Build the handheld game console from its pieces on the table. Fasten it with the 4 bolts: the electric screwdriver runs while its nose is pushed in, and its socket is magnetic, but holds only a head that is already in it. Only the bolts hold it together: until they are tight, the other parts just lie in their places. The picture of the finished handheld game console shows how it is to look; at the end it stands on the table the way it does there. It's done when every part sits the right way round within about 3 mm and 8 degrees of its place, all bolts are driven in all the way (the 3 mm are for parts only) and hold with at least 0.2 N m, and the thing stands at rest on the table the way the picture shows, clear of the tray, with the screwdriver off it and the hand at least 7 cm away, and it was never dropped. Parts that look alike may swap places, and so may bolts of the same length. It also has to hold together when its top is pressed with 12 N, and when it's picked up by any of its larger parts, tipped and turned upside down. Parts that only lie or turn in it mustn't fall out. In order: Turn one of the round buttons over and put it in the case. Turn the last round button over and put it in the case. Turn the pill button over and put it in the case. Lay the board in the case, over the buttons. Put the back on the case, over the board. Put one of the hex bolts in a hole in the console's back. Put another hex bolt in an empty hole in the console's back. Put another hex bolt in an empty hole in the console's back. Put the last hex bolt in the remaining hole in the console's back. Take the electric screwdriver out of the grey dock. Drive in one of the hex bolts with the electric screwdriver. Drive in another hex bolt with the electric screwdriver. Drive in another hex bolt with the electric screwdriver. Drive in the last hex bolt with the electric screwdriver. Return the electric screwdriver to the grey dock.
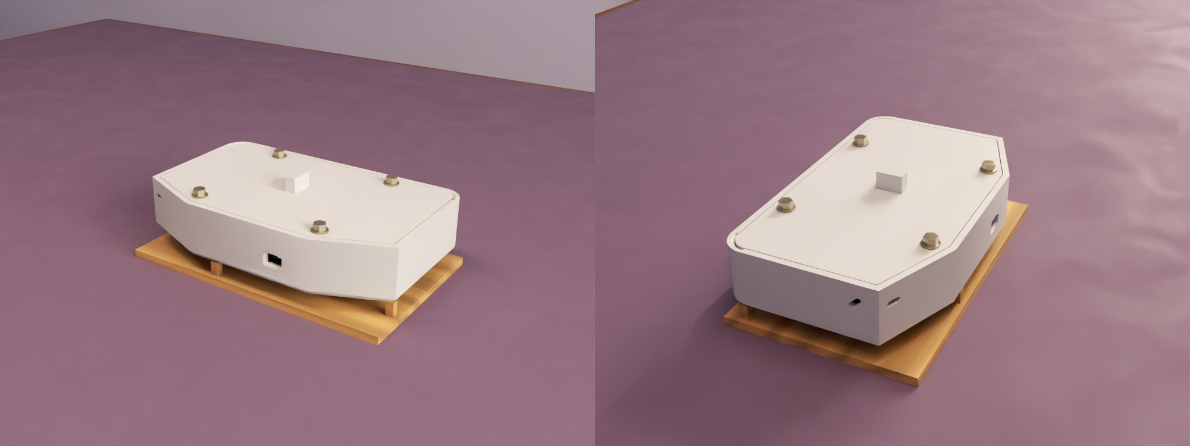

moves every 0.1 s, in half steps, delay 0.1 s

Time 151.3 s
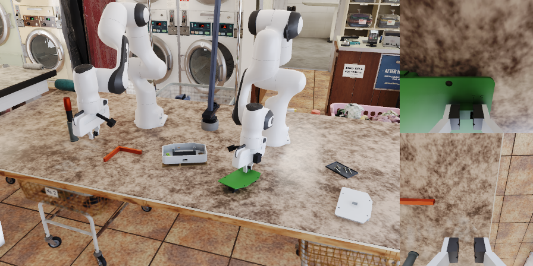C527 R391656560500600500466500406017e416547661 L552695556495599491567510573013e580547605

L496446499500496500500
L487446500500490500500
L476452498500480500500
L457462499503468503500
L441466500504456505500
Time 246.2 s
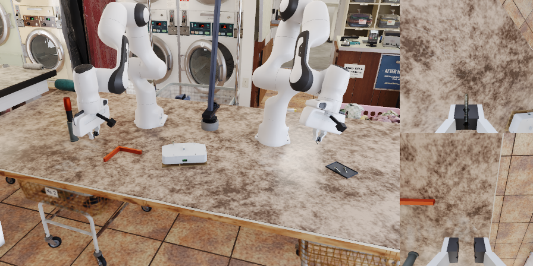C527 R391656560500600500466500406017e416547661 L612650537472591471413463467004e618542649

L396460495514486522500
L394466500516484522500
L391468505516484522500
L390470514518484521500
L389472521518484521500
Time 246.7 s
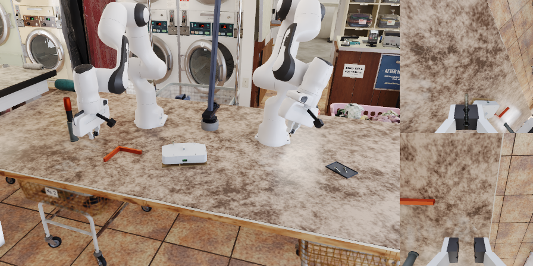C527 R391656560500600500466500406017e416547661 L584641536460589479427455449004e617541650

L387478528518484521500
L389484534518486521500
L392490541520486520500
L392494548520484520500
L396498552522484520500
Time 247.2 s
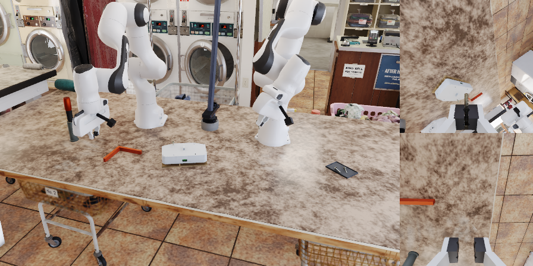C527 R391656560500600500466500406017e416547661 L552636546446583488447455428004e617541649

L403502556522486520500
L411512560521488518500e508500474
L417522566521488518500
L421532571523486517500
L421538575525488516500
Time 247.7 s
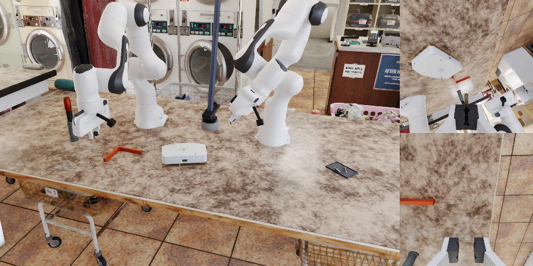C527 R391656560500600500466500406017e416547661 L528640562434575496464464414004e617541642

L423542576524490515500
L429544574523490515500
L436548576522490513500
L441552579524490513500
L444554580524490513500
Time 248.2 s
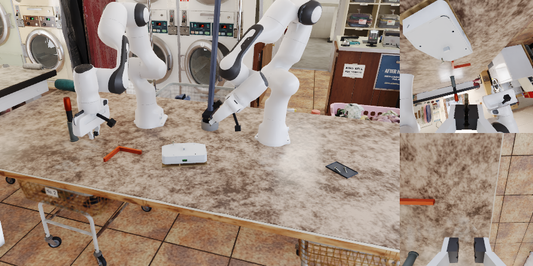C527 R391656560500600500466500406017e416547661 L509652582425566503479480404004e602538633

L446556579524492513500
L451554571522494513500
L457550562519494512500
L469550545515496507500
L480552528510498505500
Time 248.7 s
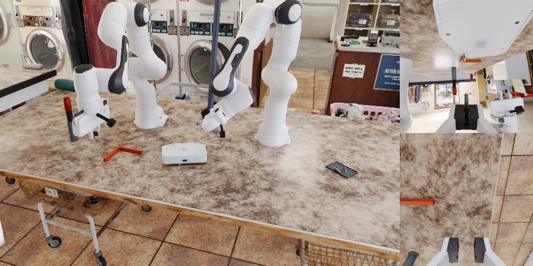C527 R391656560500600500466500406017e416547661 L496666601418557508488497401004e582540630

L490554512
L495556504
L498548501501500502500
L500538500
L500522500
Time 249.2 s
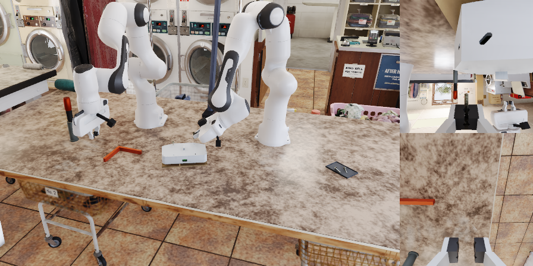C527 R391656560500600500466500406017e416547661 L494680604417555510488500401004e566545628

hold
hold
hold
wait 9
L500504500
L498512501
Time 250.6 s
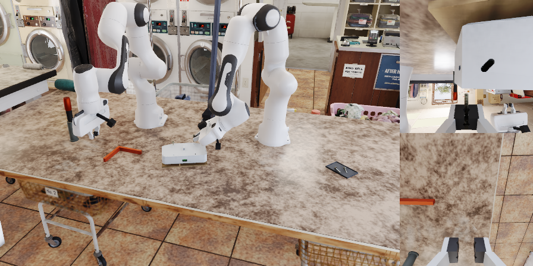C527 R391656560500600500466500406017e416547661 L494682604417555510488500401004e565545627

L498516501
L500514500
L500510500
L500506500
L502504499
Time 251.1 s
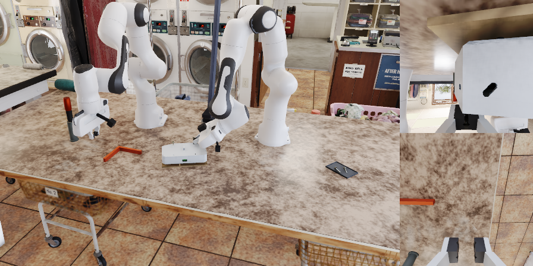C527 R391656560500600500466500406017e416547661 L494685605417555510488500401004e561547627

L504506499
hold
L504506501
hold
L503504501
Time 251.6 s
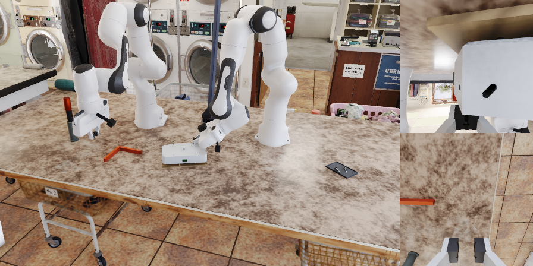C527 R391656560500600500466500406017e416547661 L494685605417554510488500401004e561547626

L500504500
L498504501
L497504499
L499506496
hold
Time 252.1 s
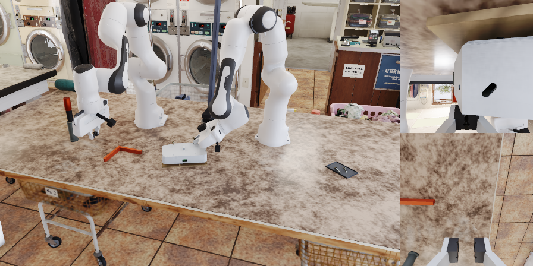C527 R391656560500600500466500406017e416547661 L494685604417555510488500401004e561547626

L503506497
L506506498
hold
L506506500
hold
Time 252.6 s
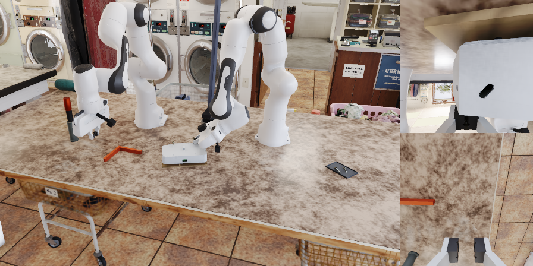C527 R391656560500600500466500406017e416547661 L494685604417554510488500401004e561547626

L504508501
L501508502
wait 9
L501506502
hold
L504506501
hold
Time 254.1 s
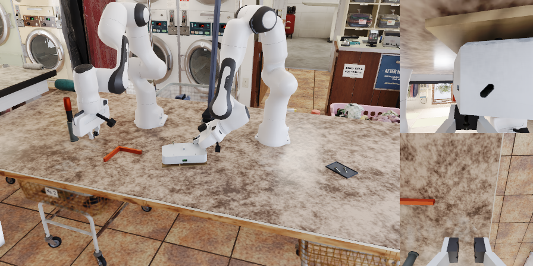C527 R391656560500600500466500406017e416547661 L494685604417554510488500401004e561547626

L505506502
L503506503
L502506506
L499506504
hold
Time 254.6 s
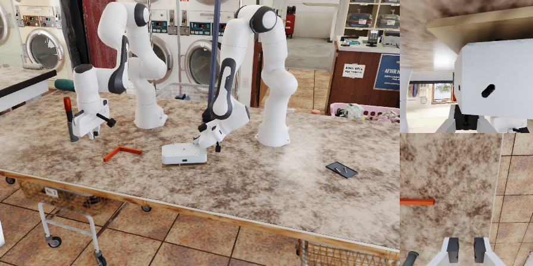C527 R391656560500600500466500406017e416547661 L494685604417554509489500401004e561547626

L497504503
hold
L494504502
hold
L497504499
hold
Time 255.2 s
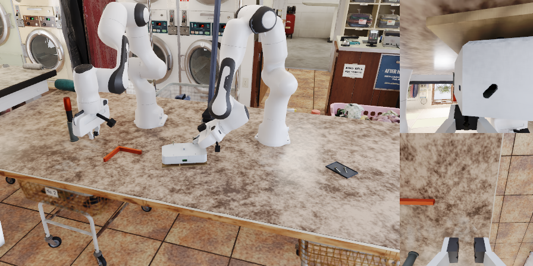C527 R391656560500600500466500406017e416547661 L493685605417555510488500401004e561547626

L501504496
L502504495
L504504494
L506504498
L506504500
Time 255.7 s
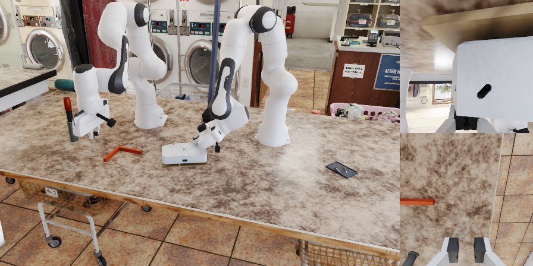C527 R391656560500600500466500406017e416547661 L494685604417555510488500401004e561547626

L506504500
L504504501
L505506502
hold
L501506504
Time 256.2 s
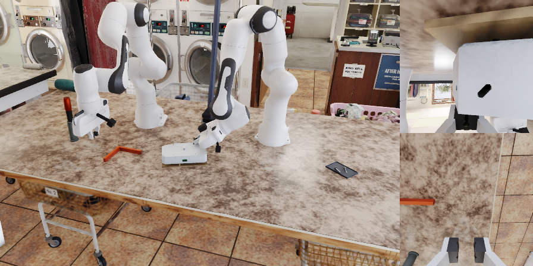C527 R391656560500600500466500406017e416547661 L494685604417554510488500401004e561547626

L499508503
hold
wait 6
L501504502
L503498501
L503492501
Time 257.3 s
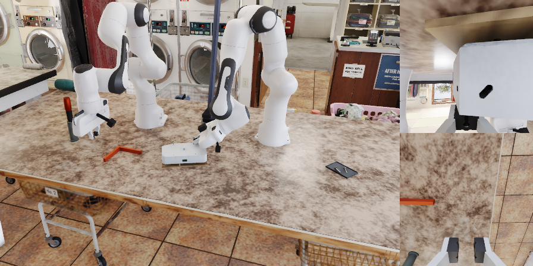C527 R391656560500600500466500406017e416547661 L494685604417555510488500401004e561547626

L500486500
L498484501
L500486500
L500490500
hold
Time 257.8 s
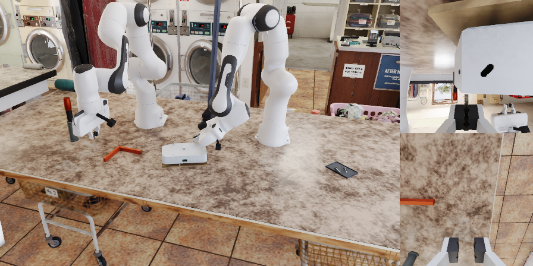C527 R391656560500600500466500406017e416547661 L494682604417555510488500401004e565545627

hold
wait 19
L500502500
L499510498
L499516498
L500516500
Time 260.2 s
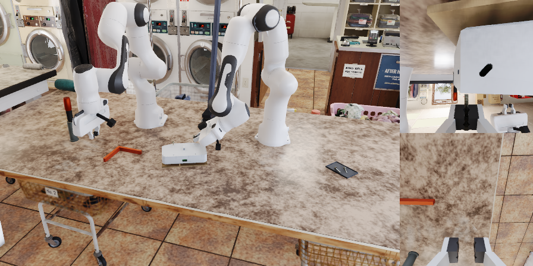C527 R391656560500600500466500406017e416547661 L494684604417555510488500401004e563546626

L500510500
L502508499
hold
L503502501e494502506
L503504501
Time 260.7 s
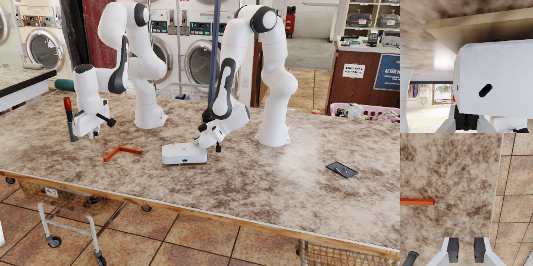C527 R391656560500600500466500406017e416547661 L494685604417555510488500401004e561547626

L501504504
L499504504
L498504505
L497504503
L496502501
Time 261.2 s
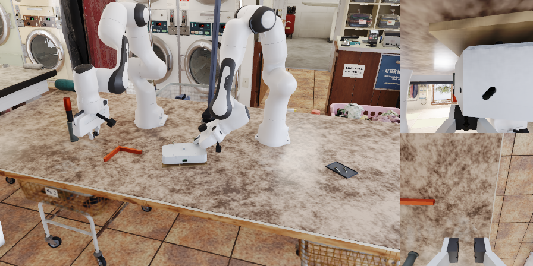C527 R391656560500600500466500406017e416547661 L494686605417555510488500401004e561547627

L496500499
L497500497
hold
L501498496
hold
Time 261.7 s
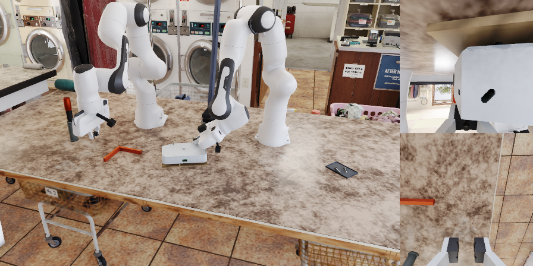C527 R391656560500600500466500406017e416547661 L494686604417555510488500401004e560548627

L501500497
L502500499
hold
L501502502
hold
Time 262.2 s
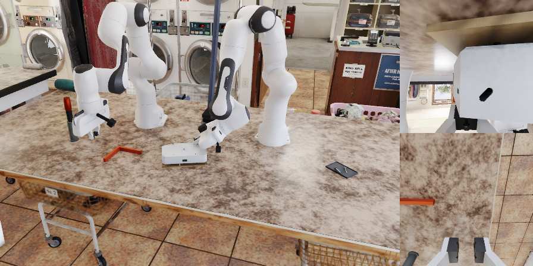C527 R391656560500600500466500406017e416547661 L494686604417555510488500401004e560548627

L499502503
hold
hold
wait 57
L500502500
L500504500500500500514
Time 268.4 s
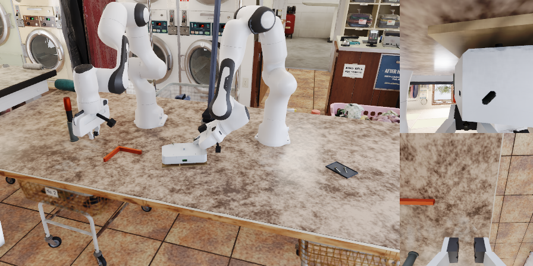C527 R391656560500600500466500406017e416547661 L494686604417555510488500401004e560548627

L500502500500500500508
hold
L500500500
hold
L508494497
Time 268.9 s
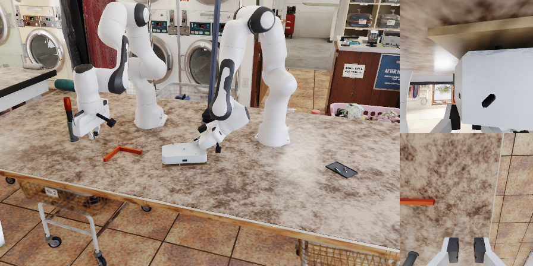C527 R391656560500600500466500406017e416547661 L494687604417555510488500401012e560548627

L518486496
L522472496
L522458496
L521440494
L525430493502498499503
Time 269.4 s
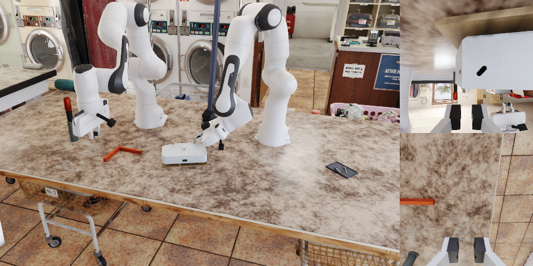C527 R391656560500600500466500406017e416547661 L499680603417555510488500401012e573542628

L535440474502494495500
L549460448505490490500
L560478425508484487495
R500500500 L565488415509480484500
L569496407508478482500
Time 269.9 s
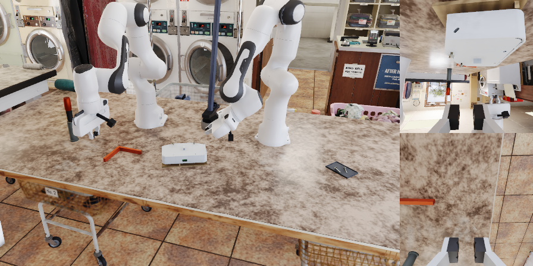C527 R391656560500600500466500406017e416547661 L511668591421561505498505400009e592539629

L570498405507476483500
L573498408505474485500
L576498417505474485500
L585500423505474485500
L593500426505472485500
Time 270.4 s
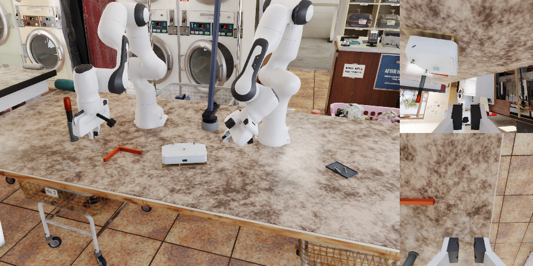C527 R391656560500600500466500406017e416547661 L528667570429570495518510402009e597539628

L597502433503472486500e528502496
L597502439502472489500
L597504446502472489500
L599502451502472489500
L601502457502472489500
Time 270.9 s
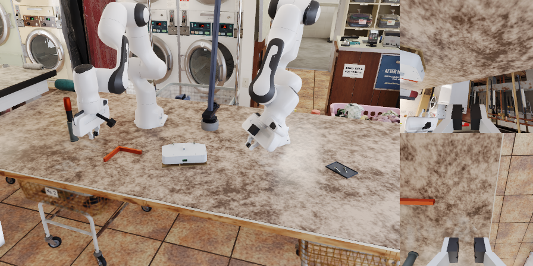C527 R391656560500600500466500406017e416547661 L556668552441579480544511411009e604539628

L605504462501470491500
L611508471499470492500
L615508478499470492500
L614510487499470492500
L612510494498472494500
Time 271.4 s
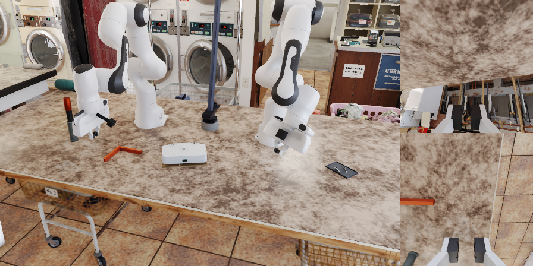C527 R391656560500600500466500406017e416547661 L585669544454583467567507426009e607539629

L613512500496472495500
L616512503496470495500
L614512510496470495500
L611510518497470497500e515502501
L608510527495472498500
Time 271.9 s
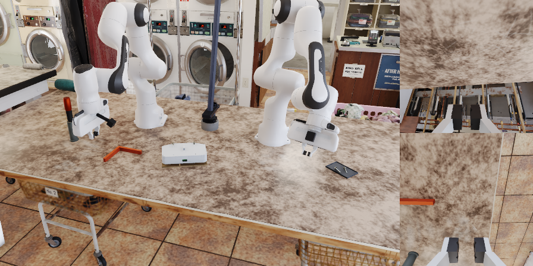C527 R391656560500600500466500406017e416547661 L612672544467583455583503444009e609540628

L608510535493472498500
L607510542493470498500
L604514546492470501500
L599516550492472501500
L598514554492474501500
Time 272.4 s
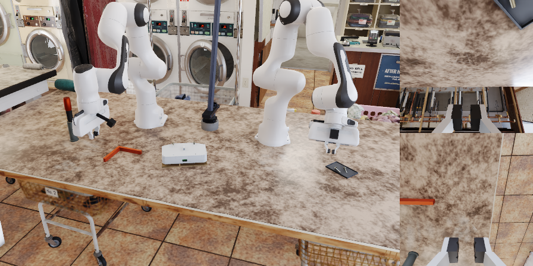C527 R391656560500600500466500406017e416547661 L641675554480580443594500467009e612540629

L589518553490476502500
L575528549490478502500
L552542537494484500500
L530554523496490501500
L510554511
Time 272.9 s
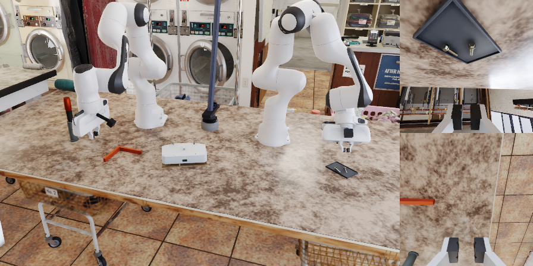C527 R391656560500600500466500406017e416547661 L662683567492575434599500488009e604547602

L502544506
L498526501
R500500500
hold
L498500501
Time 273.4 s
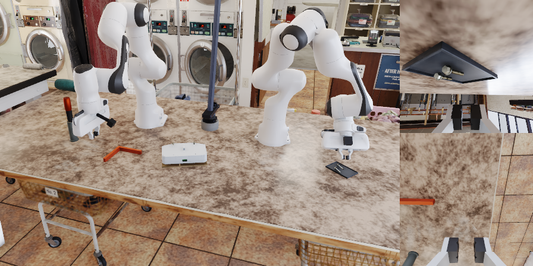C527 R391656560500600500466500406017e416547661 L663691568492574434599500489009e605553592

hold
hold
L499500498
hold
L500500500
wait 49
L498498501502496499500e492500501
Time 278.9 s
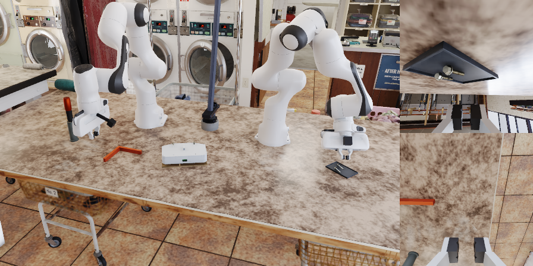C527 R391656560500600500466500406017e416547661 L663691568492574434599500489009e605553592

L497492503504490501500
L495484504507482502500
L494474506509474501500
L490466508511466500500
L489460510511456500500
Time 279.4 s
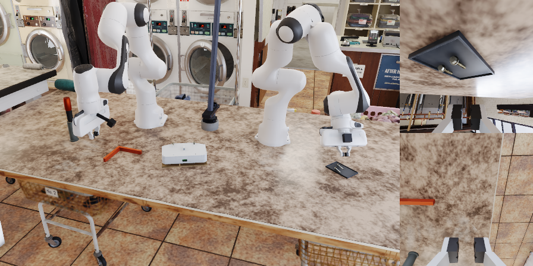C527 R391656560500600500466500406017e416547661 L662686570504579438600501508009e602546604

L485466512509454501500
L481488513507458502500
L484510510507470502500
L490532508504484501500
R500500500 L496542508
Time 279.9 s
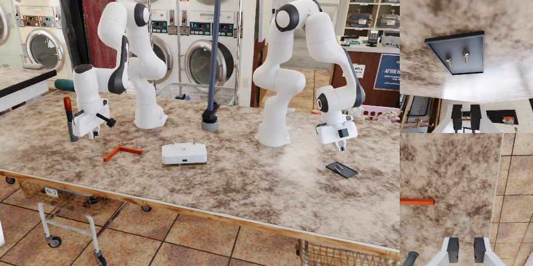C527 R391656560500600500466500406017e416547661 L658684572522582447592500539009e601543610

L498538507
L499524503
R500500500 L498512501
hold
hold
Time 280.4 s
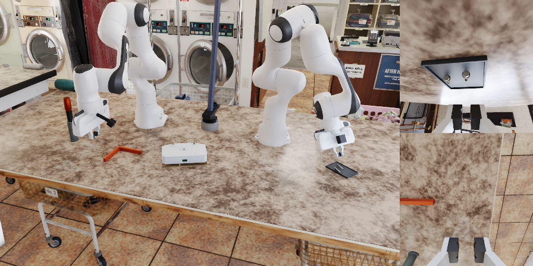C527 R391656560500600500466500406017e416547661 L658690573522582447592500539009e596548599

R500500500
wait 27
L501502497
L503514486
L508524476
L510530475
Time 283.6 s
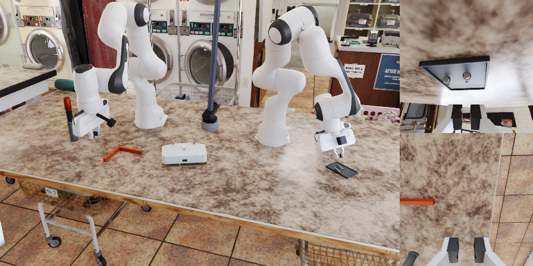C527 R391656560500600500466500406017e416547661 L659693571522582448592500539009e594552593

R500500500 L509526478
L504524488
L502520495
L501518502e489522476
L500514500
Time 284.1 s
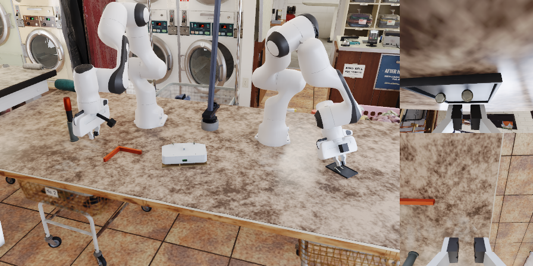C527 R391656560500600500466500406017e416547661 L660699568522582448592500539009e592558585

hold
L500502500
L500500500500500500491
hold
L500500500
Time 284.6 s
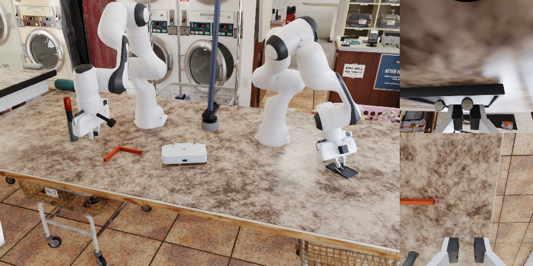C527 R391656560500600500466500406017e416547661 L660700568522582447592500539003e591561583

hold
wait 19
L500498500
L500484500
L498468501
L496456495501506497500
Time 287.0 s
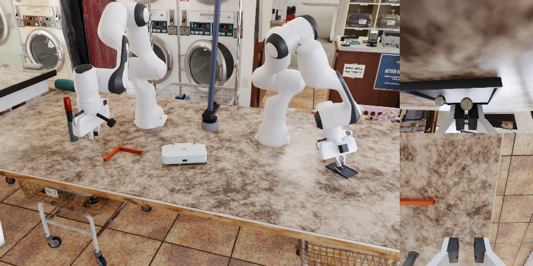C527 R391656560500600500466500406017e416547661 L660697568522582447592500539004e592557587

L488454485504512494500
L478464468511522490500
L469474450516534486500
R500500500 L461478433519548482500
L456476425521556482500
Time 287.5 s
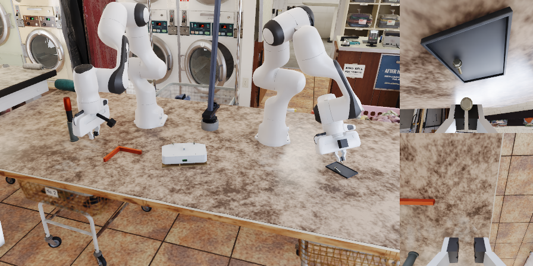C527 R391656560500600500466500406017e416547661 L654688558517585451598487513004e589550597

L448476421523560481500
R500500500 L446478420520564480500
L444480420519564481500
L443480423517564483500
L436480429516566486500e482498509
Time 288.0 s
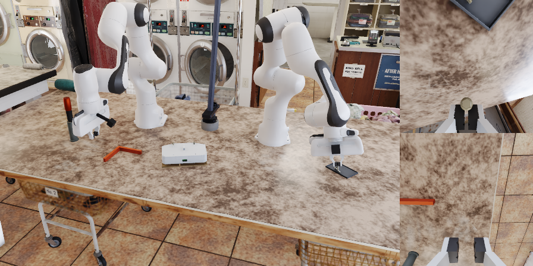C527 R391656560500600500466500406017e416547661 L639682537506592461585475453004e584550599

L433482437512566487500
L428482441510566488500
L423480445509568490500
L417480447507568491500
L413480446505568492500
